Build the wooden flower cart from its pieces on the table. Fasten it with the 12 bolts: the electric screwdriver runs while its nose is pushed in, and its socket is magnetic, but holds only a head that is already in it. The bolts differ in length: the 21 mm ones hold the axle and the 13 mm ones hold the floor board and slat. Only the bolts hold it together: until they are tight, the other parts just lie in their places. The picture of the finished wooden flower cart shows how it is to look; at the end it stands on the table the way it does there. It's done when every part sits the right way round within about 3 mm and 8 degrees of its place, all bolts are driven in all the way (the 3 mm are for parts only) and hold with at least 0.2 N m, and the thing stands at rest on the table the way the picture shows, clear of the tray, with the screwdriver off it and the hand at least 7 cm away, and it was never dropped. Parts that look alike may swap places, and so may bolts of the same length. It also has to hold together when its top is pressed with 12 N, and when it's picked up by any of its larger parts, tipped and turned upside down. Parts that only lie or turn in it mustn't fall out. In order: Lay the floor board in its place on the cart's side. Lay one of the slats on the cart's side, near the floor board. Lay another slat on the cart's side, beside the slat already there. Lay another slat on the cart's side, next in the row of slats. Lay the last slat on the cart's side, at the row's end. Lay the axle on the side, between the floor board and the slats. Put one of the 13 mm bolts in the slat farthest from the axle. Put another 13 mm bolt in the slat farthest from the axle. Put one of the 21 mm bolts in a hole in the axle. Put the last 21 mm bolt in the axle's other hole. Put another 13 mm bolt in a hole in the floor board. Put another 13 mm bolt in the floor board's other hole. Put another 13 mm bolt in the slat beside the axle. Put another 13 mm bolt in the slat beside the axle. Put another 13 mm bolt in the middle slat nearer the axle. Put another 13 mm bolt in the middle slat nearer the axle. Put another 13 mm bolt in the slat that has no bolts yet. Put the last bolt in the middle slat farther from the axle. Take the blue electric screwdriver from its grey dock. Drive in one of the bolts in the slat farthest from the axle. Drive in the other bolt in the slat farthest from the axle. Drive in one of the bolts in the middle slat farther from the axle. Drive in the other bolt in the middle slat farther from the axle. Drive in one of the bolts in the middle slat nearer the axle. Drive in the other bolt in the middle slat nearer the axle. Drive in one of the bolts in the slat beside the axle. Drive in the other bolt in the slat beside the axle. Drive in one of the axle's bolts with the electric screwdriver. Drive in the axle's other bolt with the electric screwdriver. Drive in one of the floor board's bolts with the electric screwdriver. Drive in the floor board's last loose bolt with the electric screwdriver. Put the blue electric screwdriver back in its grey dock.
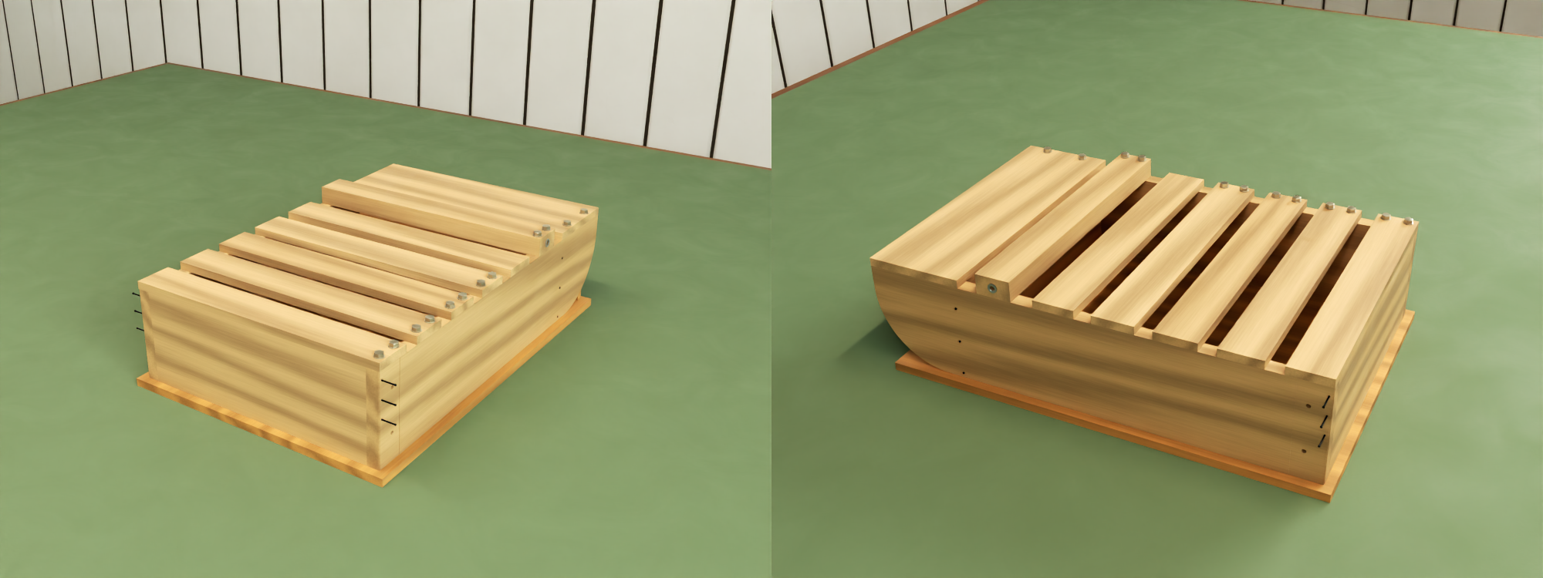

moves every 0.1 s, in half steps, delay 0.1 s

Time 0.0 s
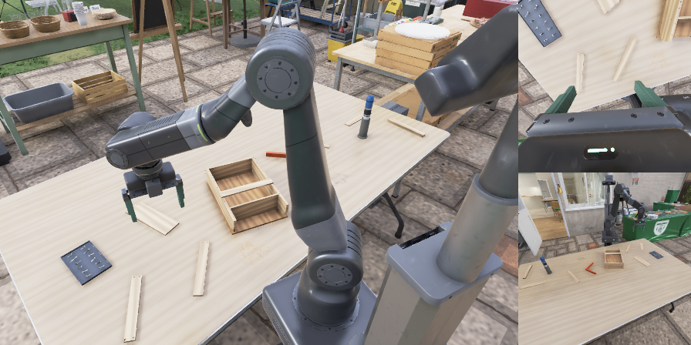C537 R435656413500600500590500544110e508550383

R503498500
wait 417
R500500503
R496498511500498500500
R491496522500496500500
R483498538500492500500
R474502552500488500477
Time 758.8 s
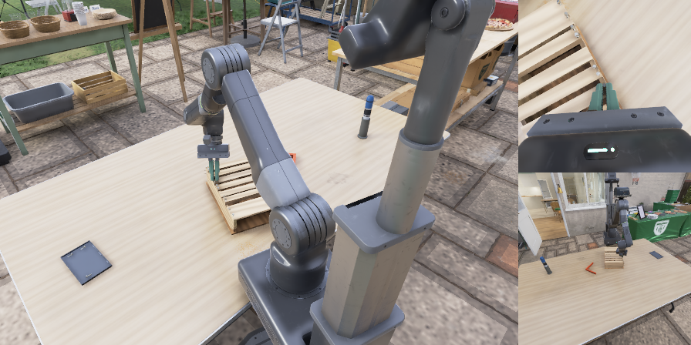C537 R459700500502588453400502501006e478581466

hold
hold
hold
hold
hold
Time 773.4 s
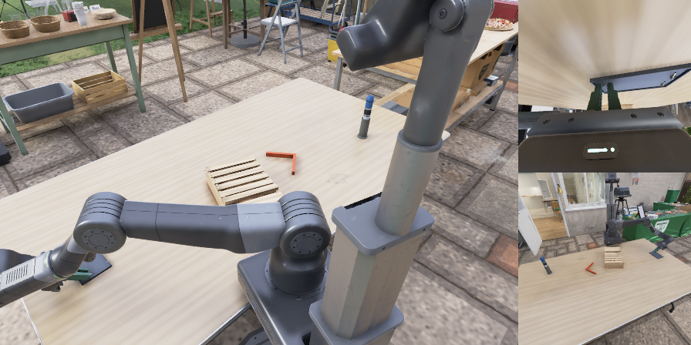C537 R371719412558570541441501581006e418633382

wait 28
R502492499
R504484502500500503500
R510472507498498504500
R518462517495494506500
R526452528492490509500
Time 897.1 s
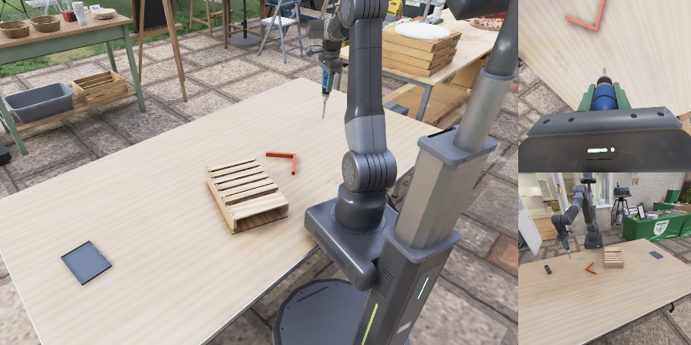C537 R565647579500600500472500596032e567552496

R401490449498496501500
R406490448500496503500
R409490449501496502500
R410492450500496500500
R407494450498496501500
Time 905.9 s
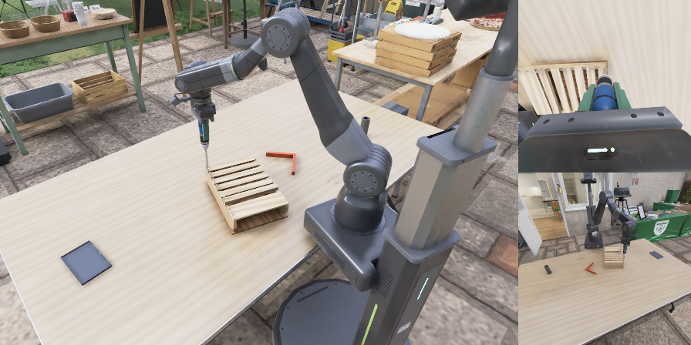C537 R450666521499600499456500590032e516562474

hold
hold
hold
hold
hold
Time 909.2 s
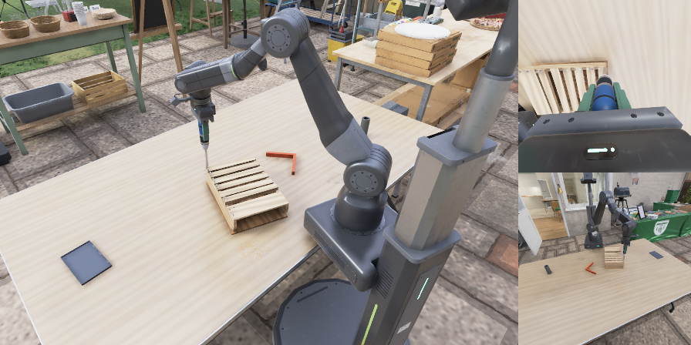C537 R450667521499600499456500590032e516562474

R503506500
hold
R503504500
R503506500
hold
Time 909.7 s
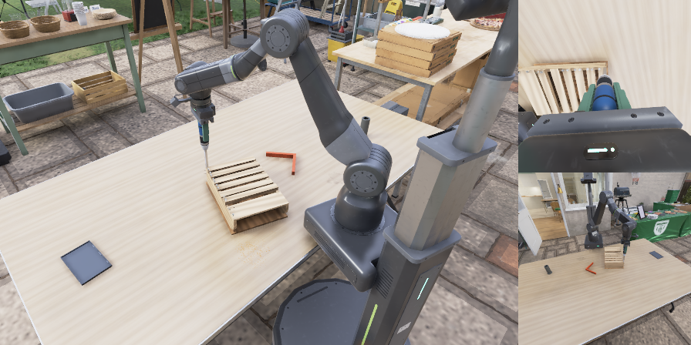C537 R450667521499600499456501590032e516563475

R503506500
hold
R503506500
R503506500
hold
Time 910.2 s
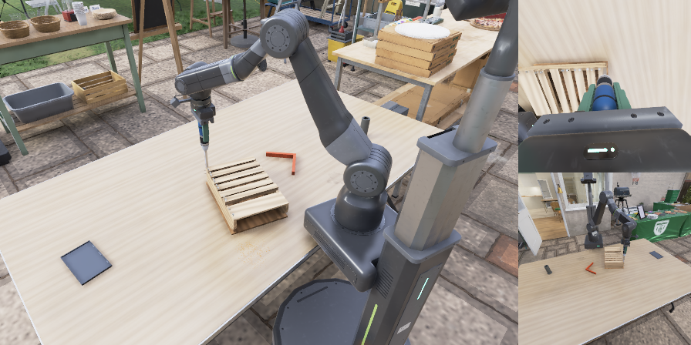C537 R450668521499600499456501590032e515563475

R503506500
hold
R503508500
hold
hold
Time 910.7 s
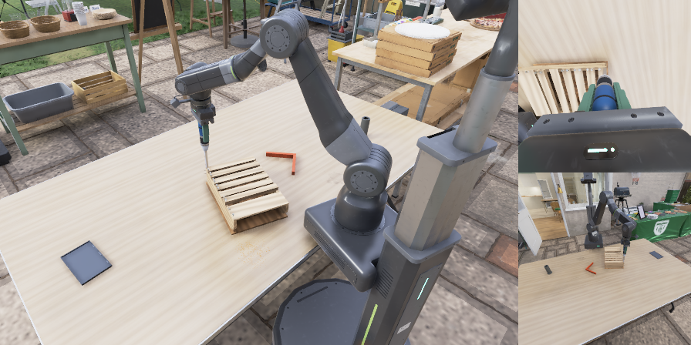C537 R450668521499600499456501590032e515563475

hold
hold
hold
R503508500
hold
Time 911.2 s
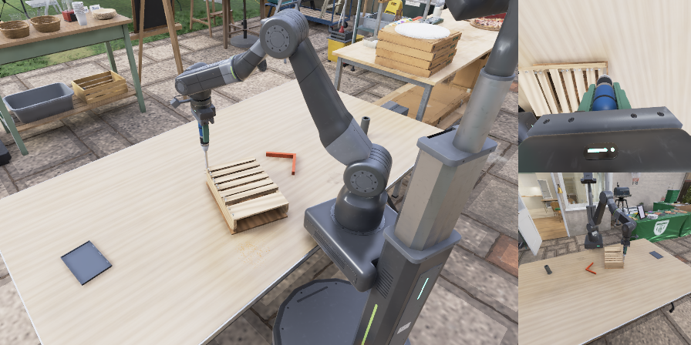C537 R450668521499600499456501590032e515563475

R503506500
hold
R503506500
hold
R503508500
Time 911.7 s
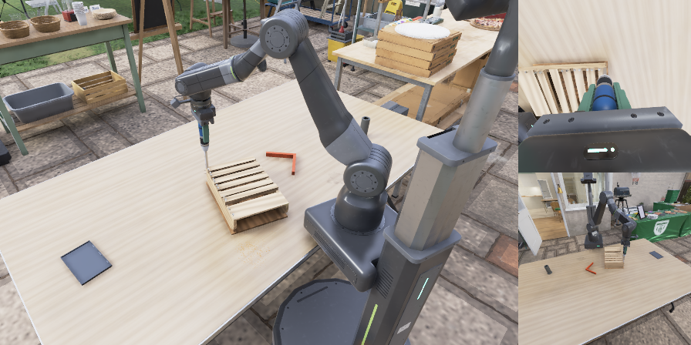C537 R450669521499600499456501590032e515563475

hold
hold
hold
hold
hold
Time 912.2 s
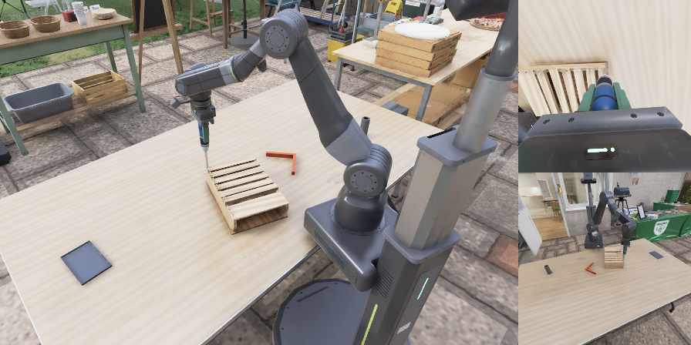C537 R450669521499600499456501590032e515563475

hold
hold
R503508500
hold
hold
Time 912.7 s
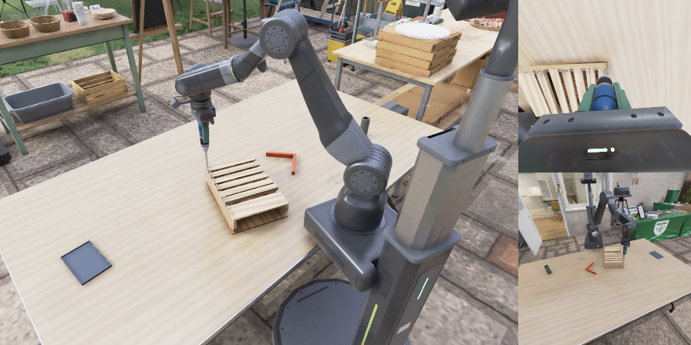C537 R450669521499600499456501590032e515563475

hold
hold
hold
hold
R503508500
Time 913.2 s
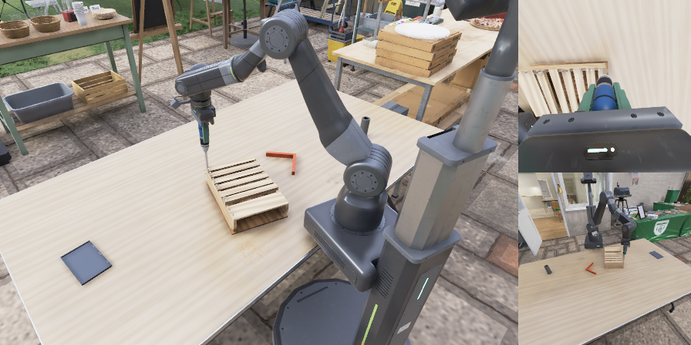C537 R450669521499600499456501590032e515563475

hold
R503506500
hold
hold
R503508500
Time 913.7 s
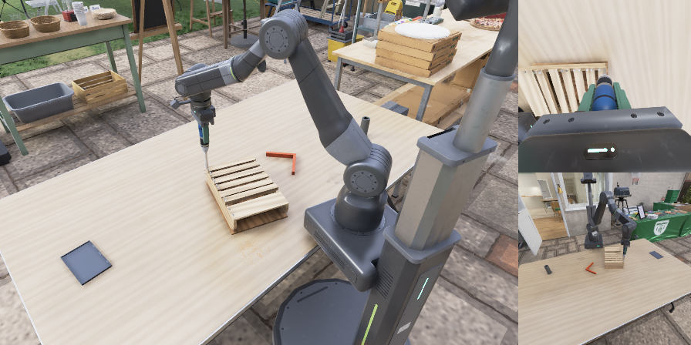C537 R450669521499600499456501590032e515563475

hold
hold
R503506500
hold
R503508500
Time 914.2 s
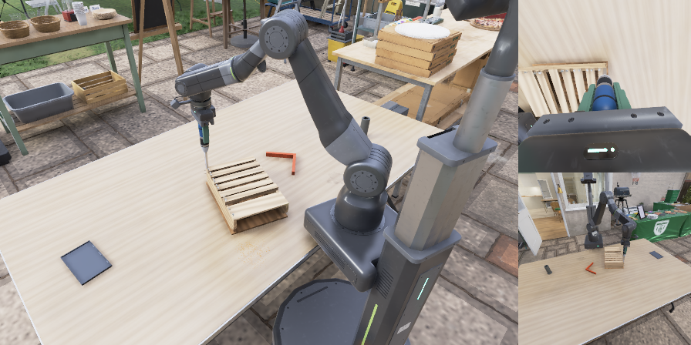C537 R450669521499600499456501590032e515563475

hold
hold
R503506500
hold
hold
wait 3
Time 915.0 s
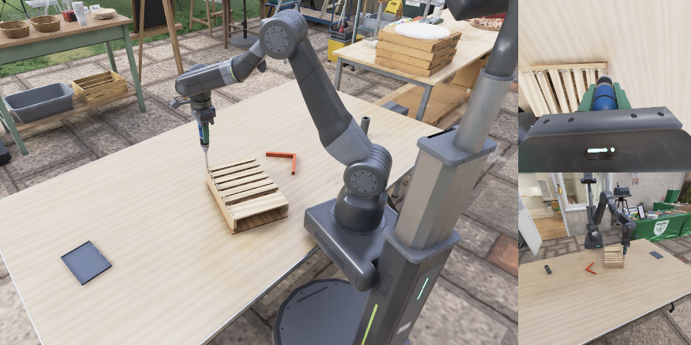C537 R450669521499600499456501590032e515563475

hold
hold
hold
hold
hold
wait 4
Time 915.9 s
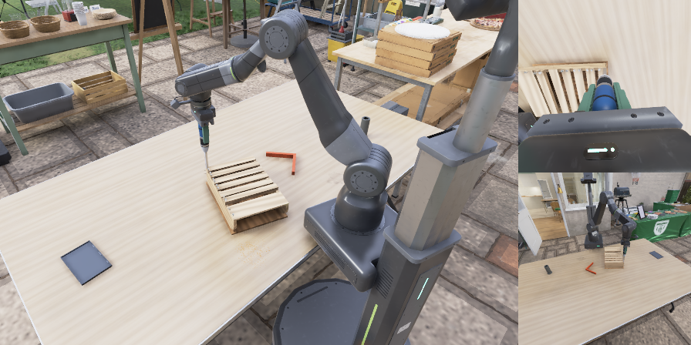C537 R450669521499600499456501590032e515563475

hold
hold
hold
hold
hold
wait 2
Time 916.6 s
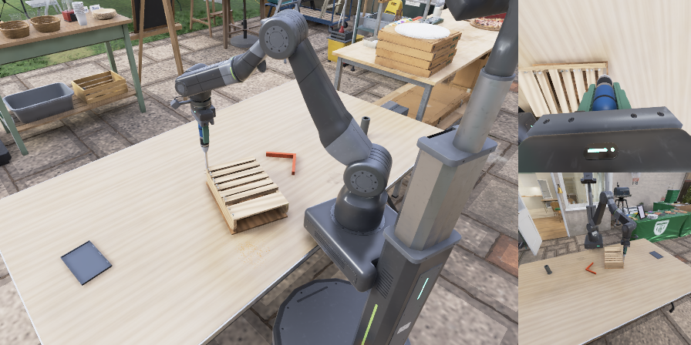C537 R450669521499600499456501590032e515563475

hold
hold
hold
hold
hold
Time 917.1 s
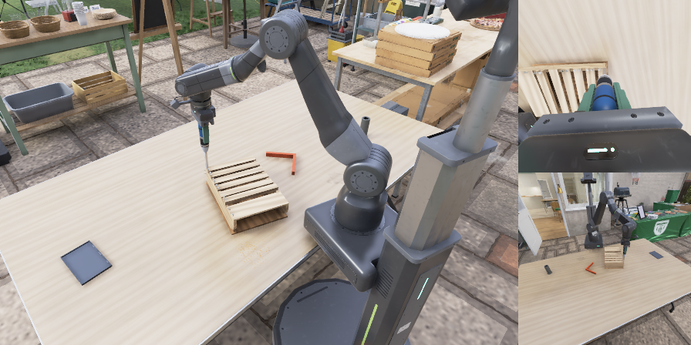C537 R450669521499600499456501590032e515563475

hold
hold
hold
hold
hold
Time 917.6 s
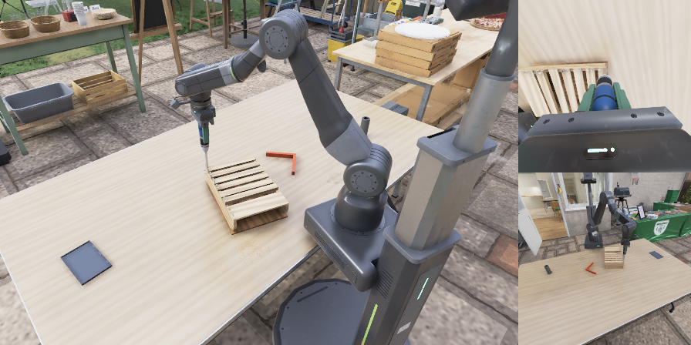C537 R450669521499600499456501590032e515563475

hold
hold
hold
hold
hold
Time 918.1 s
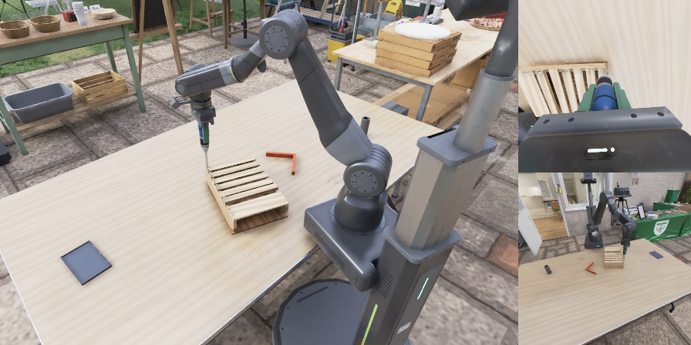C537 R450669521499600499456501590032e515563475

hold
hold
hold
hold
hold
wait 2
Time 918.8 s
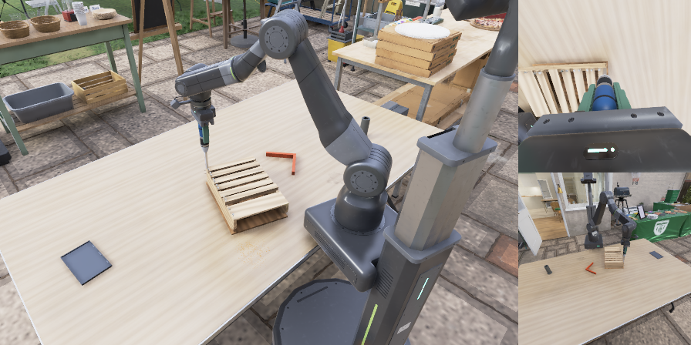C537 R450669521499600499456501590032e515563475

hold
hold
hold
hold
hold
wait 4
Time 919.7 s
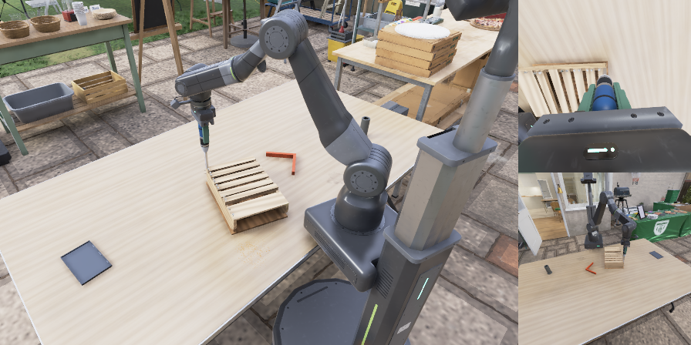C537 R450669521499600499456501590032e515563475

hold
hold
R503502500
R503496500
R504488499
R505482496
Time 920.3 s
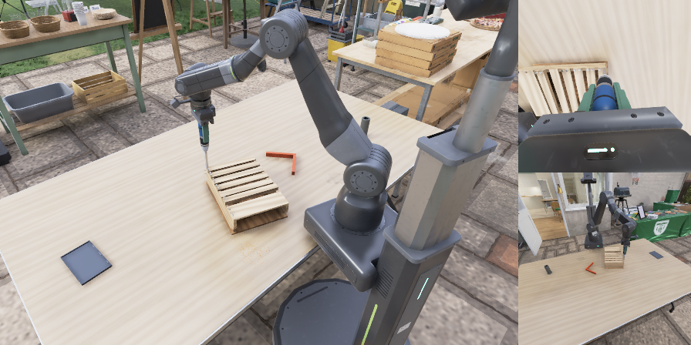C537 R450668521499600499456501590032e515563475

R509480488
R512482479
R512492479
R506500485
R505504494
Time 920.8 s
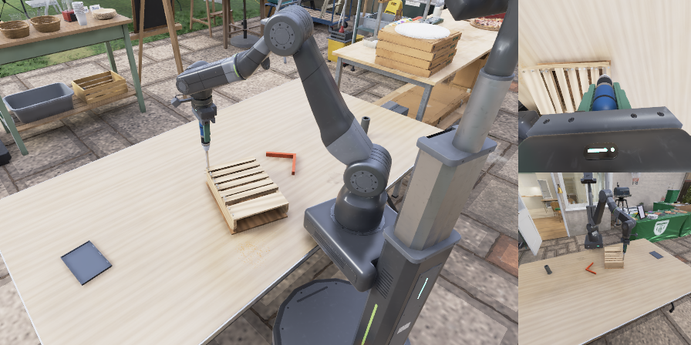C537 R451666517499600499456500590032e518560472

R504504499
R503502500
R502502499
R500500500
R501498502
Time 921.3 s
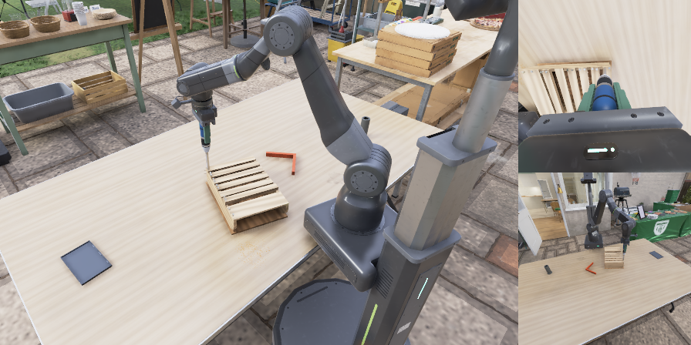C537 R451667517499600499456500590032e517561472

R503494500
R504492499
R504494499
R502502499
hold
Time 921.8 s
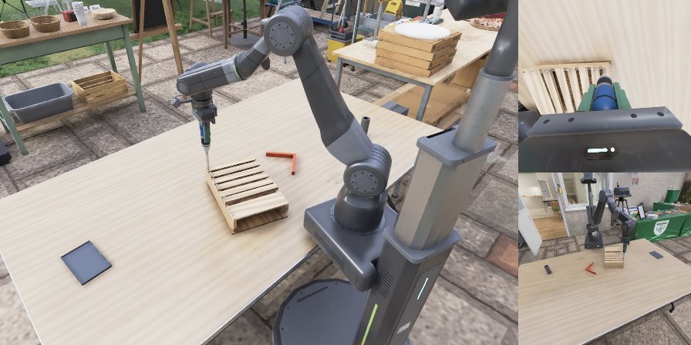C537 R451667517499600499456500590032e518561472

hold
hold
hold
hold
hold
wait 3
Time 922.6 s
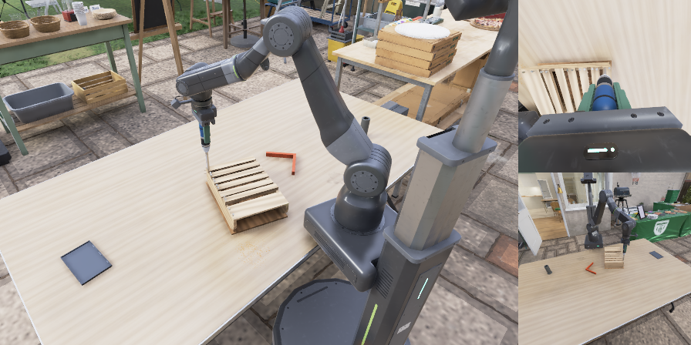C537 R451667517499600499456500590032e517561472

hold
hold
hold
hold
hold
hold
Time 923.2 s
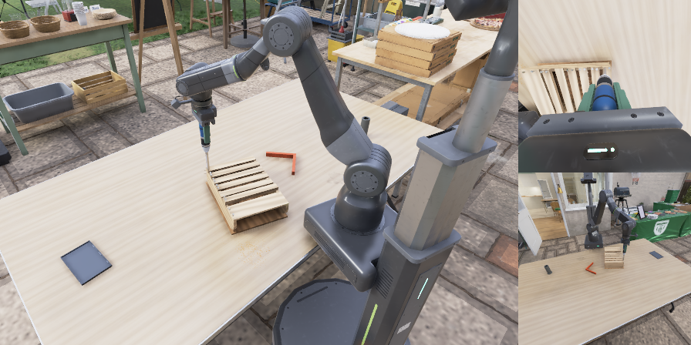C537 R451667517499600499456500590032e517561472

hold
hold
hold
hold
hold
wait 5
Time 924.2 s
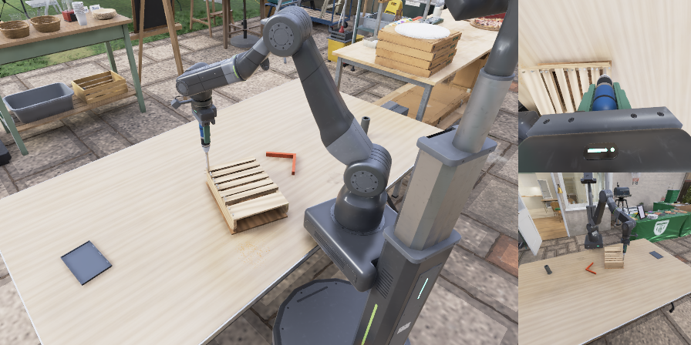C537 R451667517499600499456500590032e517561472

hold
hold
hold
hold
hold
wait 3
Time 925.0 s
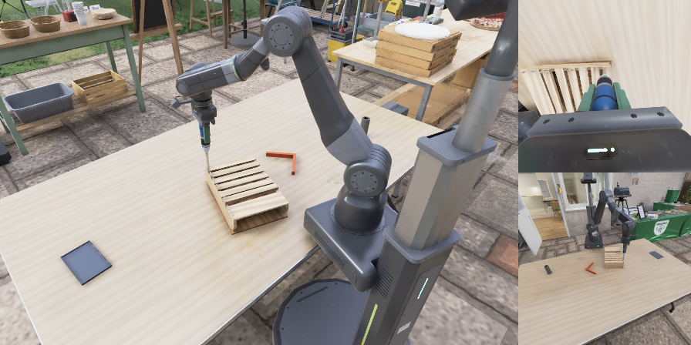C537 R451667517499600499456500590032e517561472

R503502500
R503504500
R503506500
hold
hold
R502506499
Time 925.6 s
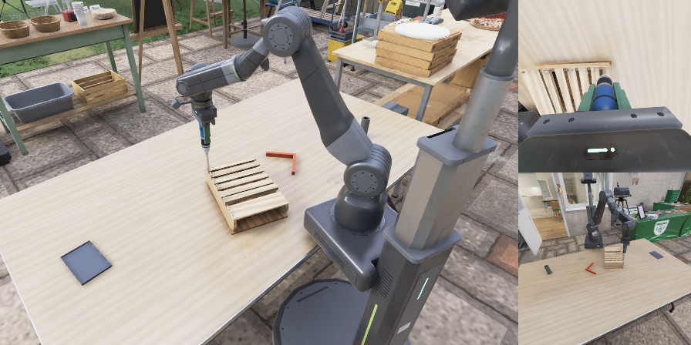C537 R451667517499600499456500590032e517561473

hold
hold
R503506500
hold
hold
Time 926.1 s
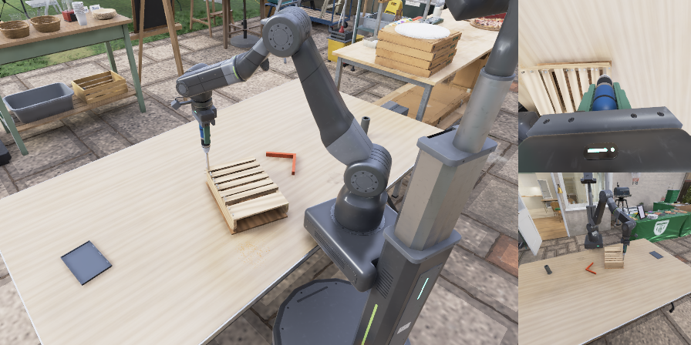C537 R451668517499600499456500590032e517561473

hold
R503506500
hold
hold
R502506499
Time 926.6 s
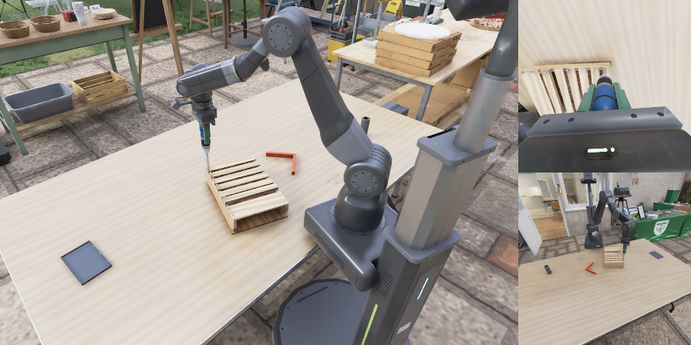C537 R451668517499600499456501590032e517561473

hold
R503508500
hold
R503506500
hold
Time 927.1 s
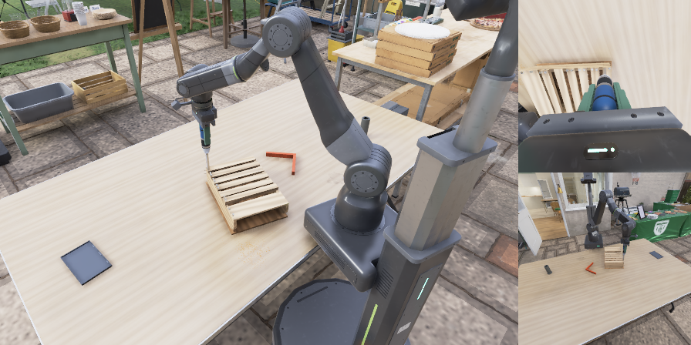C537 R451668517499600499456500590032e517561473

hold
R502508499
hold
hold
R503506500
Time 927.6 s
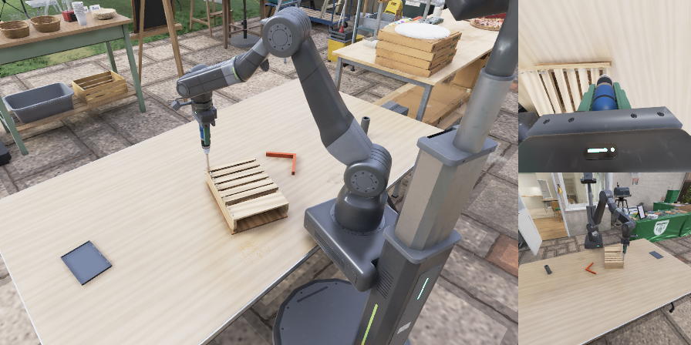C537 R451669517499600499456500590032e516561473

hold
hold
hold
R503508500
hold
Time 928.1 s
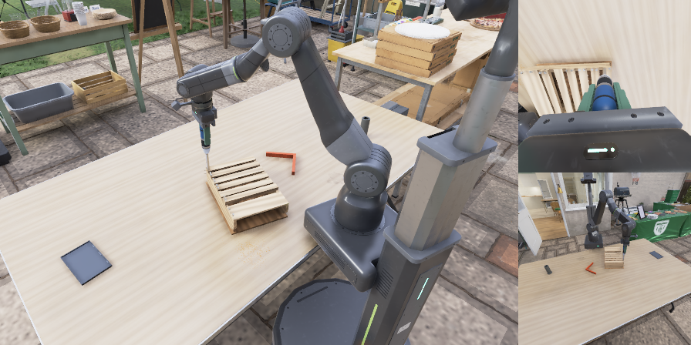C537 R451669517499600499456500590032e516561473

hold
hold
hold
hold
hold
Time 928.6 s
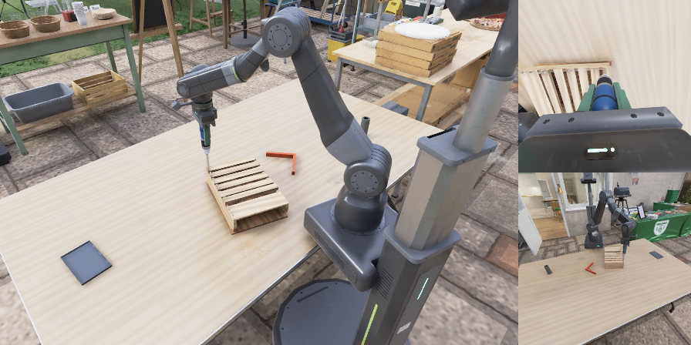C537 R451669517499600499456500590032e516562473

R502508499
hold
hold
R503506500
hold
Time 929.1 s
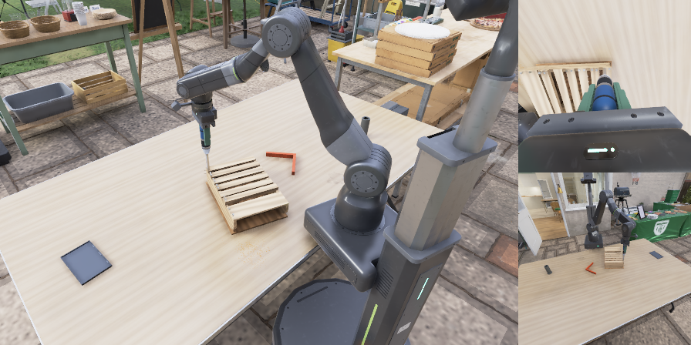C537 R451669517499600499456500590032e516562473

R503508500
hold
hold
R503506500
hold
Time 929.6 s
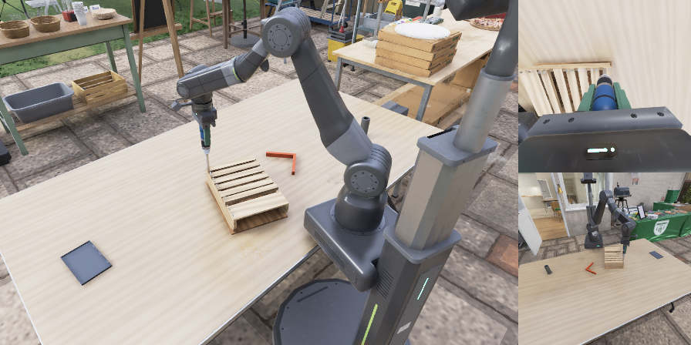C537 R451669517499600499456500590032e516562473

hold
R503508500
hold
hold
hold
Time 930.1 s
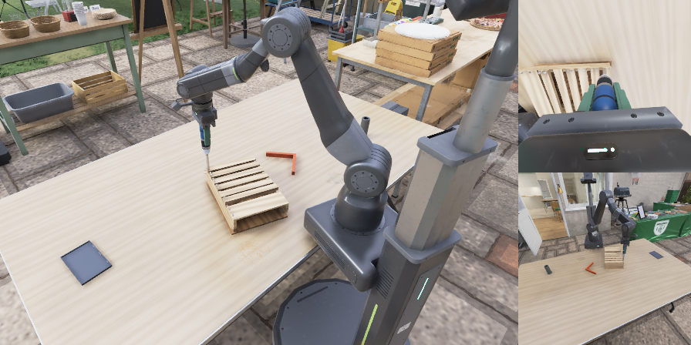C537 R451669517499600499456500590032e516562473

hold
hold
hold
hold
hold
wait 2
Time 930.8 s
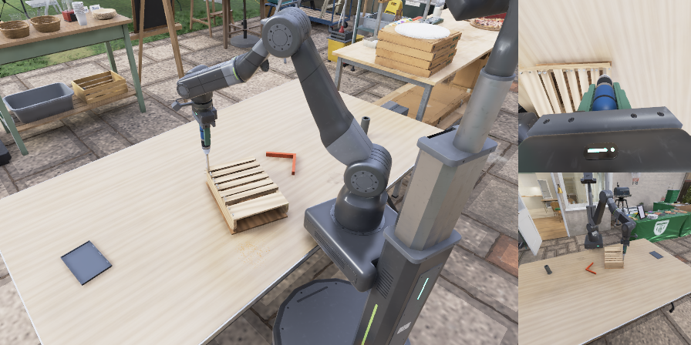C537 R451669517499600499456500590032e516562473

hold
hold
hold
hold
hold
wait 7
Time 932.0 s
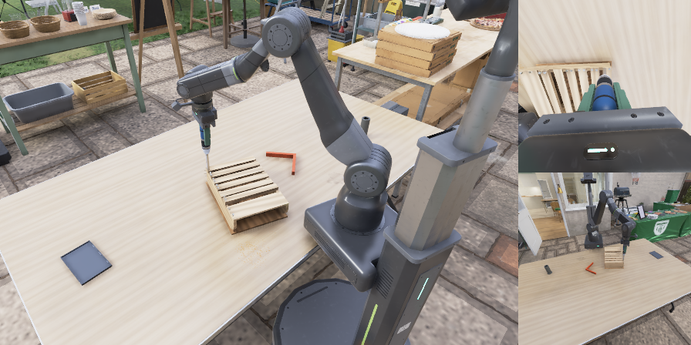C537 R451669517499600499456500590032e516562473

hold
hold
hold
hold
hold
